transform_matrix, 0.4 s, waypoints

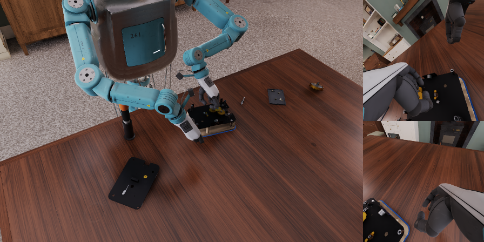R 578 -14 868, -33 55 -77, 91 -4 -42, 7, tips 18 31 107, 18 62 108, 7 44 74. L 480 109 865, 1 -2 -100, -96 -27 -1, 9, tips 17 -30 106, 18 -64 107, 7 -43 74. Base. Camera 1174 -472 1698, -59 38 -72, 54 84 0
right matrix: 0.263 0.905 -0.334 0.578 0.835 -0.040 0.549 -0.014 0.484 -0.423 -0.766 0.868; gripper: 0.007; thumb: 0.018 0.031 0.107; index: 0.018 0.062 0.108; middle: 0.007 0.044 0.074
left matrix: 0.273 -0.962 0.014 0.480 -0.962 -0.273 -0.016 0.109 0.019 -0.010 -1.000 0.865; gripper: 0.009; thumb: 0.017 -0.030 0.106; index: 0.018 -0.064 0.107; middle: 0.007 -0.043 0.074
base: 0.000 0.000 0.000

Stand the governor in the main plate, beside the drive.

right matrix: 0.263 0.905 -0.334 0.578 0.835 -0.040 0.549 -0.015 0.483 -0.423 -0.767 0.868
left matrix: -0.161 -0.987 0.010 0.481 -0.986 0.160 -0.038 0.108 0.035 -0.016 -0.999 0.866; index: 0.017 -0.064 0.107
